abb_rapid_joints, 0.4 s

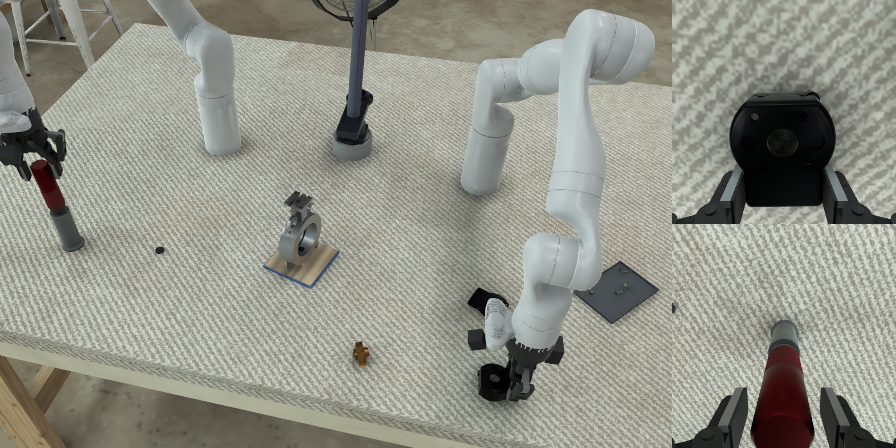R joints -31 26 -7 92 3 63 42, 474 -525 214, 0 1 -100, 33 -94 -1, 51. L joints -19 53 -17 79 17 51 83, 616 422 39, -1 -1 -100, -100 -8 1, 49. Camera 1250 253 989, -69 -16 -70, -23 97 0
T_ROB_R: MoveAbsJ [-30.5,25.6,-7.1,91.7,2.9,63.2,42.3], vmax, fine, tool0;
T_ROB_R: g_MoveTo 50.6;
T_ROB_L: MoveAbsJ [-19.1,52.6,-17.2,79.0,16.8,51.5,83.4], vmax, fine, tool0;
T_ROB_L: g_MoveTo 48.6;

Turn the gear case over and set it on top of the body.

T_ROB_R: MoveAbsJ [-31.0,23.3,-7.5,86.0,0.1,72.3,41.5], vmax, fine, tool0;
T_ROB_L: MoveAbsJ [-20.8,48.6,-20.3,79.1,11.9,55.8,82.2], vmax, fine, tool0;
T_ROB_L: g_MoveTo 38.8;
